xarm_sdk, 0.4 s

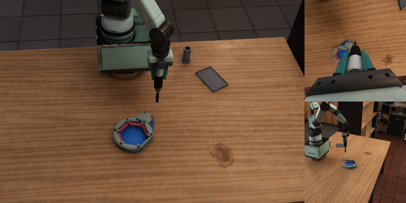R 325 117 253, 0 0 -100, -1 100 0, 36. Camera 1486 -98 1429, -65 11 -75, 12 99 4
arm.set_servo_cartesian([324.9, 116.9, 253.4, 179.9, 0.2, -179.7])
arm.set_gripper_position(323)

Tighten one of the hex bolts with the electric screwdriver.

arm.set_servo_cartesian([364.1, 34.8, 247.5, 180.0, 0.4, -179.7])
arm.set_gripper_position(232)
